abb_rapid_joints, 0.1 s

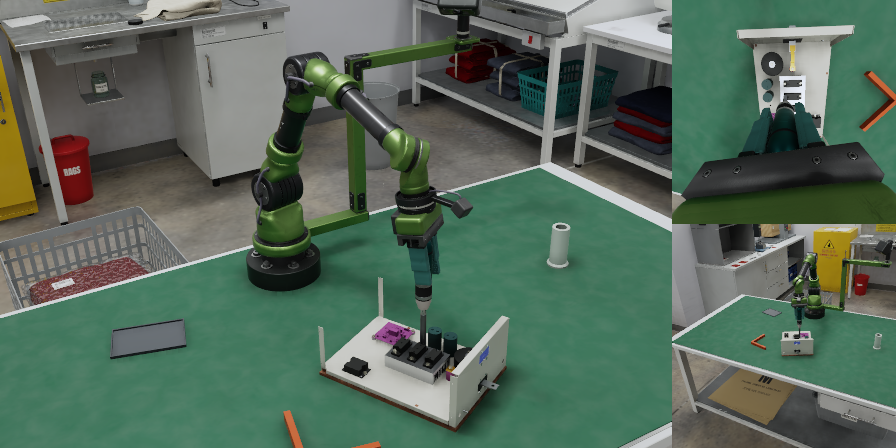R joints -13 20 -6 88 -15 74 129, 462 82 210, 14 8 -99, 58 -82 2, 32. Camera 1417 -569 905, -79 40 -46, 47 88 -4
MoveAbsJ [-13.4,20.4,-6.3,88.3,-14.5,74.2,129.1], vmax, fine, tool0;
g_MoveTo 31.6;

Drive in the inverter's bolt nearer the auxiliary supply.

MoveAbsJ [-13.4,20.4,-6.3,88.6,-14.4,73.9,129.2], vmax, fine, tool0;
g_MoveTo 0.1;
